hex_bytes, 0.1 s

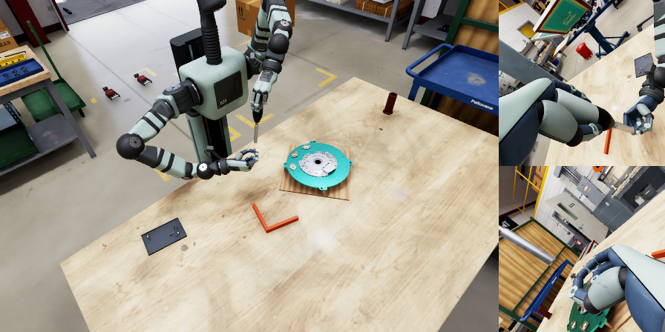R -32 786 832, 71 -22 67, 69 5 -72, 0, tips 16 35 90, 16 45 91, 6 38 53, -8 36 47. L -12 598 846, -14 98 -13, 37 17 91, 27, tips 14 -19 104, 21 -59 105, 5 -58 106, -9 -36 47. Base. Camera 983, -5 72 69, 100 7 0

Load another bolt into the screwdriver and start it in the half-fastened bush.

7FB7FB7FE7FE826811FFF8008008008008008008008008008008008007F77FC836800800800DA4800800800800800800800800800800800800800800800
